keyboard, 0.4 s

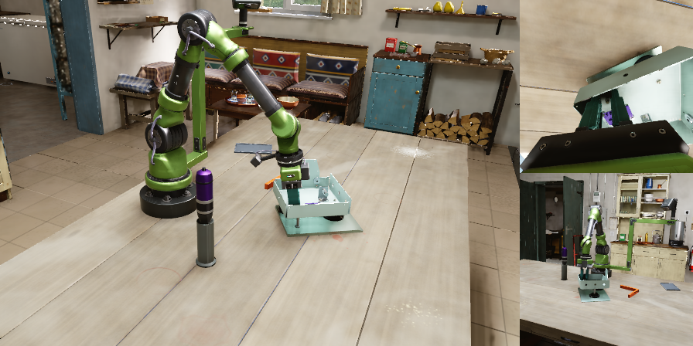R 112 527 971, 17 99 -2, 8 1 100, 20. Camera 1361, 2 41 91, 100 -4 0

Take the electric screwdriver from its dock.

> r22 z4
